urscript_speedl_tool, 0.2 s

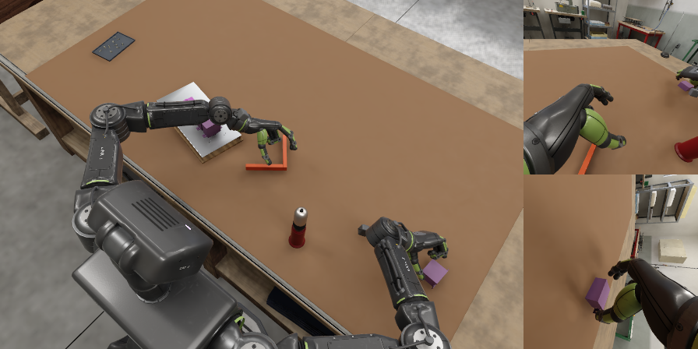R 453 1061 397, 48 71 -51, 73 0 68, 75, tips 15 2 125, 24 91 125, 7 92 126, -10 40 66, -21 39 60. L 52 989 715, 43 71 -56, -80 1 -59, 75, tips 15 -2 124, 24 -92 126, 7 -92 125, -10 -40 66, -21 -39 59. Base. Camera 1863, 0 84 54, 100 0 0

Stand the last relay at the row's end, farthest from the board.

speedl(in_tool([0.038, -0.002, 0.051, 0.00, 0.00, 0.00]), a=5) # right
rq_move(55) # right
set_thumb([0.000, 0.000, 0.000]) # right
set_index([0.000, 0.000, 0.000]) # right
set_middle([0.000, 0.000, 0.000]) # right
set_ring([0.000, 0.000, 0.000]) # right
set_little([0.000, 0.000, 0.000]) # right
speedl(in_tool([0.000, 0.000, 0.000, 0.00, 0.00, 0.00]), a=5) # left
rq_move(56) # left
set_thumb([0.000, 0.000, 0.000]) # left
set_index([0.000, 0.000, 0.000]) # left
set_middle([0.000, 0.000, 0.000]) # left
set_ring([0.000, 0.000, 0.000]) # left
set_little([0.000, 0.000, 0.000]) # left
set_base([0.000, 0.000, 0.00])
